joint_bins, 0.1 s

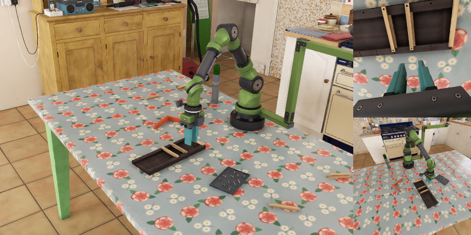R joints 3 30 21 100 -28 58 -94, 431 105 85, 4 3 -100, -98 -20 -5, 27. Camera 1245 1129 814, -53 -73 -43, -82 58 2

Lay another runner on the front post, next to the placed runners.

120 127 131 127 127 127 134 19
